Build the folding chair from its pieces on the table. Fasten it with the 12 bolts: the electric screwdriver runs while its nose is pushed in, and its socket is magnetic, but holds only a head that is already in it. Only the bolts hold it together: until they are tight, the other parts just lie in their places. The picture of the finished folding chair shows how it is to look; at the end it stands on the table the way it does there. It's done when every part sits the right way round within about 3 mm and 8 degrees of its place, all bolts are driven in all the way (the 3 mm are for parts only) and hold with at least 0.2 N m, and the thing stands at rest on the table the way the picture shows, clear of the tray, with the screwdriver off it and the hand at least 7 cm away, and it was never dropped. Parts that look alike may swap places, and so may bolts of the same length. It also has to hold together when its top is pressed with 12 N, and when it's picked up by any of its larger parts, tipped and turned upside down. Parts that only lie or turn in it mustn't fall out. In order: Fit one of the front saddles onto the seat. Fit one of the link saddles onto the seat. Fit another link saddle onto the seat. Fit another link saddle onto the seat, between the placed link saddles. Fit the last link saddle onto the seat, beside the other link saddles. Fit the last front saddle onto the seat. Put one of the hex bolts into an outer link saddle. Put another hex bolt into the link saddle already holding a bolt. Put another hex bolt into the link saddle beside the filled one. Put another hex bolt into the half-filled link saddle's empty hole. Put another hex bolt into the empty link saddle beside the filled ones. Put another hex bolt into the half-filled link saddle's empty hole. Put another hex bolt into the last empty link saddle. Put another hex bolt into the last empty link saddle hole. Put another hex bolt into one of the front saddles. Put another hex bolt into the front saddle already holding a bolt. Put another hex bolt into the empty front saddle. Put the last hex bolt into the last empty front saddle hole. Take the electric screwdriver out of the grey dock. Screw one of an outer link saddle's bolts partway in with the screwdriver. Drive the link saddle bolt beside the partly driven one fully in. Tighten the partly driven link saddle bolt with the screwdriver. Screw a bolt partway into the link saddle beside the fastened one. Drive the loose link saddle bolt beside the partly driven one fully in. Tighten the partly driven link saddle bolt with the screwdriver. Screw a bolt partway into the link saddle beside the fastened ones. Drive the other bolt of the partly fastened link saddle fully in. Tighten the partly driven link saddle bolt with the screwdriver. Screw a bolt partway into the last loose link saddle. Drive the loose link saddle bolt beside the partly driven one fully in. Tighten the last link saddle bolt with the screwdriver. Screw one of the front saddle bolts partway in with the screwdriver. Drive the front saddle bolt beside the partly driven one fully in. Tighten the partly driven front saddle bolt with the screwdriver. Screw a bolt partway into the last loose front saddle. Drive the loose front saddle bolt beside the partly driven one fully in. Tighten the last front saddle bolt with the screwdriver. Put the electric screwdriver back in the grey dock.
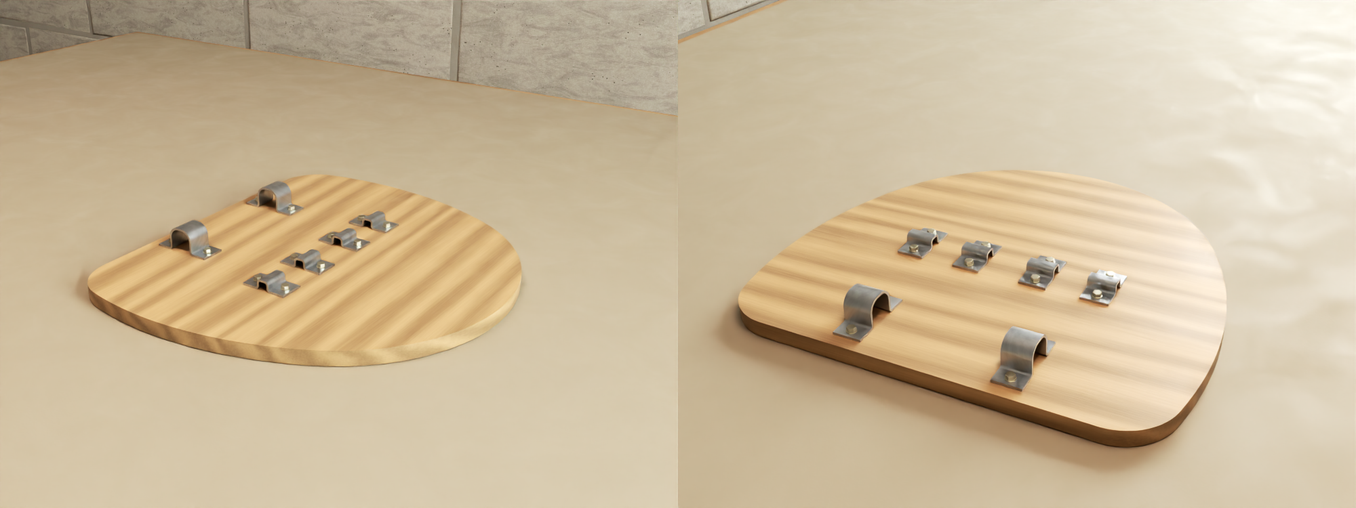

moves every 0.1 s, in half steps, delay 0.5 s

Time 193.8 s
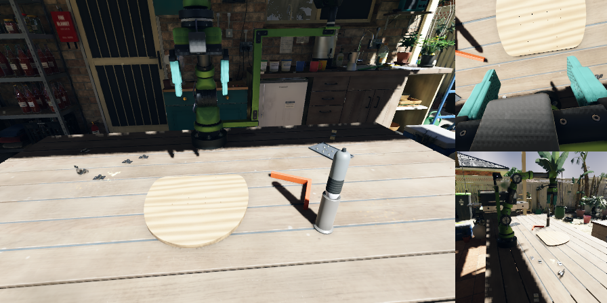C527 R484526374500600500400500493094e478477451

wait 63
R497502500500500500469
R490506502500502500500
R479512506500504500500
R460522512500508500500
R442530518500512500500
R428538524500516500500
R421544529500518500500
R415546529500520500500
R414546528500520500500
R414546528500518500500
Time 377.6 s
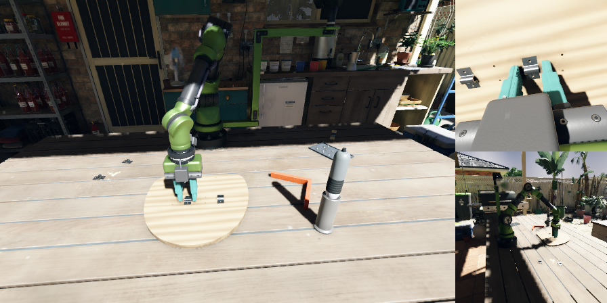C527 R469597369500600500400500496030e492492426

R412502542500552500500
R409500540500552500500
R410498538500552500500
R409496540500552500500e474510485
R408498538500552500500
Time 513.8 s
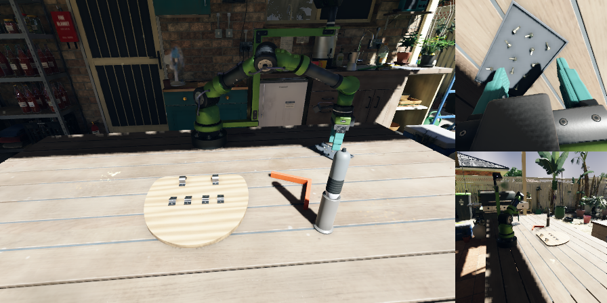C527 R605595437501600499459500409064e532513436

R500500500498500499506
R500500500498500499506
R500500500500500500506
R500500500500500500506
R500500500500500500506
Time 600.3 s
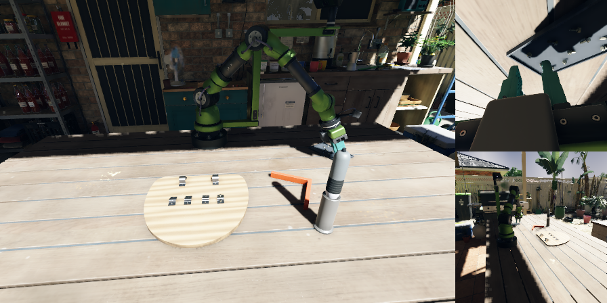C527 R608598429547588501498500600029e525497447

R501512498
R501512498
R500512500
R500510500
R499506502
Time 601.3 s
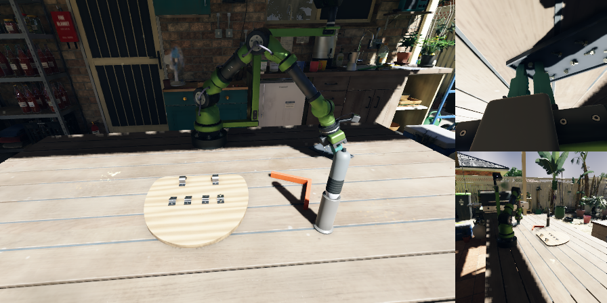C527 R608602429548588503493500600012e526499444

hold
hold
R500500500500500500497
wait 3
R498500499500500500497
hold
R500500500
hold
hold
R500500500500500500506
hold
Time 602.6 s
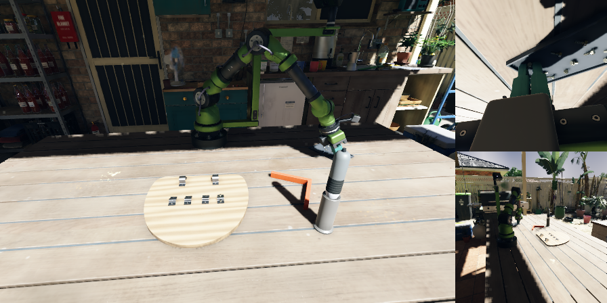C527 R608602429548588503493500600006e526499444

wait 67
R500496500
R500490500
R498478499
R497464497500502500500
R487458491500504500500
R469460484500508500500
R450472469500514500500
R431486458502520501500
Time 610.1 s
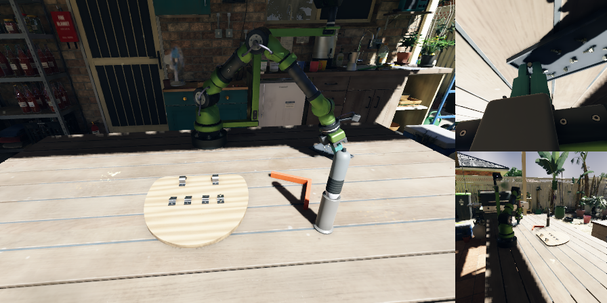C527 R608600429548588503493500600006e525498445

R419496450500524503500
R413498447499524502500
R412500446500526500500
R410500445500526500500
R410500445502526501500
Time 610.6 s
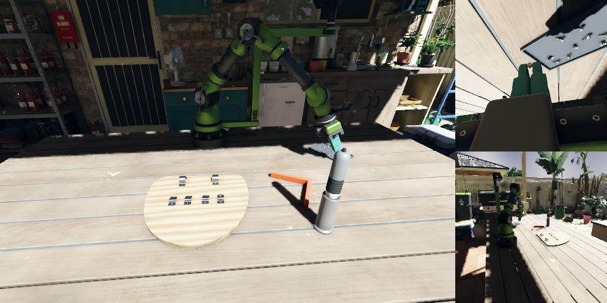C527 R598591422548588498503500600006e516490447

R410498445502526501500
R410500445499526502500
R410502445499526502500
R409504443500526500500
R409502443500526500500
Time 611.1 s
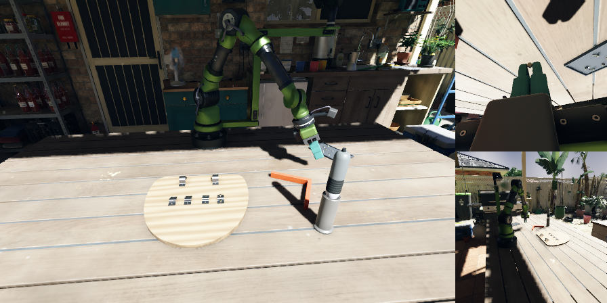C527 R574591408546588487527500596006e503484445

R410502445500524500500
R412500446500524503500
R412500446500526503500e465498491
R410504445500526500500
R409504443500526500500
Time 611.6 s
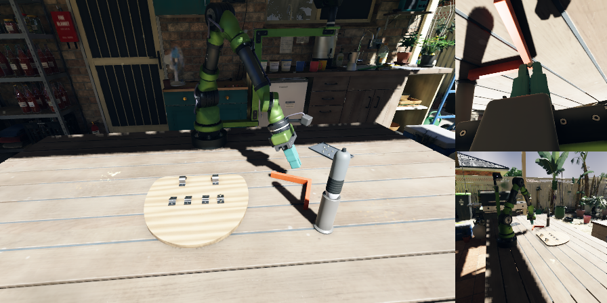C527 R550591393541588476549500587006e492481443

R410500445500526500500
R407498445500526500500
R409496443500526500500
R410496445500526500500
R410496448499526502500
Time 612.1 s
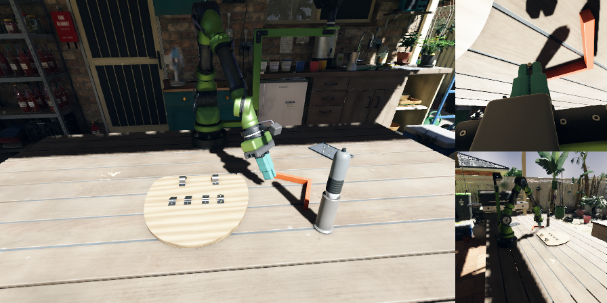C527 R523591377533588467570500572006e482481440

R410498450499526502500
R410502450500526500500
R422510455500522500500
R438518464499516502500
R460526476499512502500
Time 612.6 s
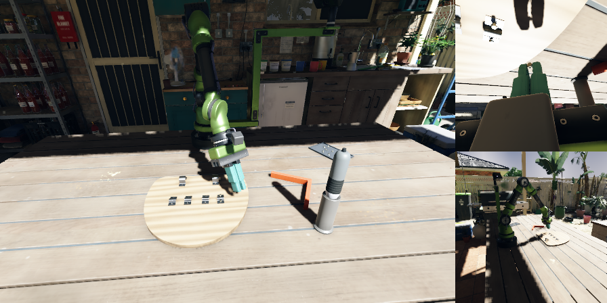C527 R499590362525588460585500553006e476482438

R479530487
R494526495500502500500
R500518500
R502510501
hold
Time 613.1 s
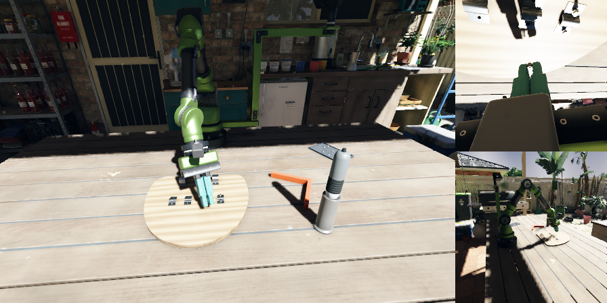C527 R483594353518588456592501539006e472487431

hold
hold
hold
hold
R502502501
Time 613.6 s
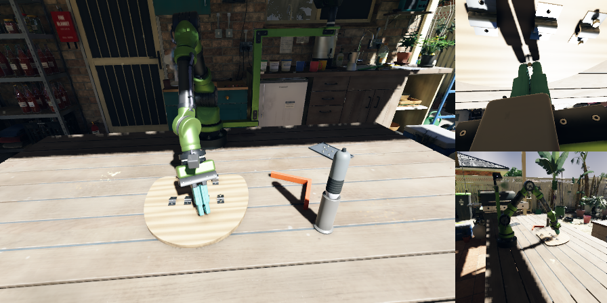C527 R482598352518588456592500538006e470489428

R502506501
R500510500
R500510500
R500510500
R500500500
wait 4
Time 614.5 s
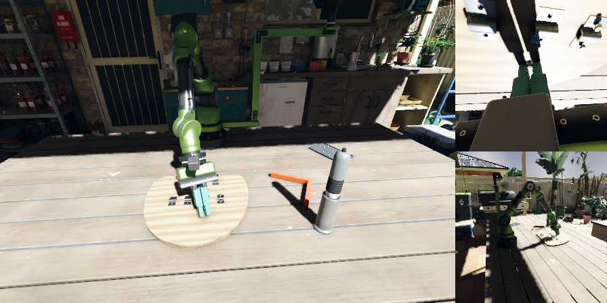C527 R482600352518588456592501538006e469490428

hold
hold
R502500501500500500522
hold
hold
hold
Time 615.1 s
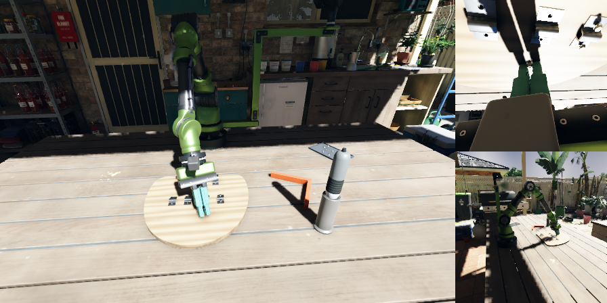C527 R482600352518588456592501538006e470489428

hold
hold
hold
hold
hold
hold
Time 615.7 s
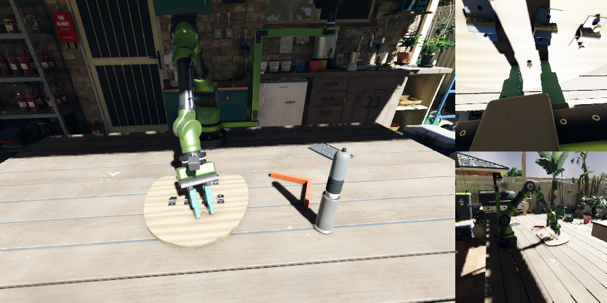C527 R482600353518588456592501538028e470489428

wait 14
R500496500498500499500
R501494498493500496503
R500494500484500494503
R499496502480500490503
R497496503477500490497
R499494502472500489500
R500492500467500487500e356580525
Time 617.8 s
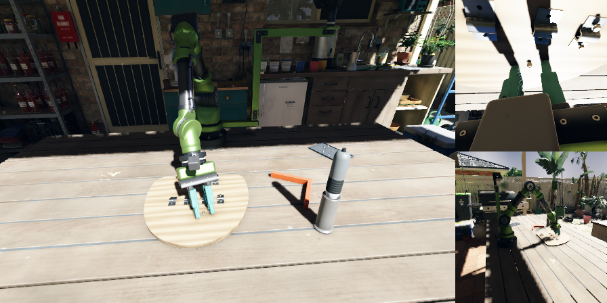C527 R482599352519587454592500538028e467489428

R497490497464502484500
R498492499462502485500e404586522
R497496500462502485500e447560509
R500496503461500484503e472544499
R502498504468500485500e480538496
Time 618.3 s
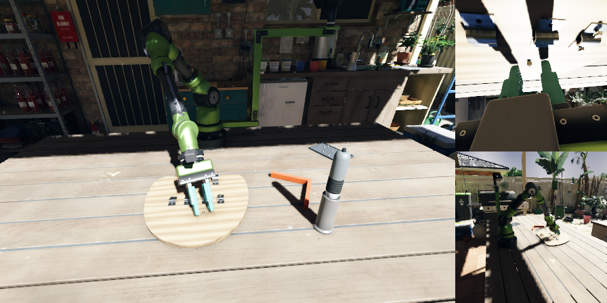C527 R482598353525574438592501538028e434501433

R503500503478500489500e486532495
R502500501488500495497
hold
hold
R500502500
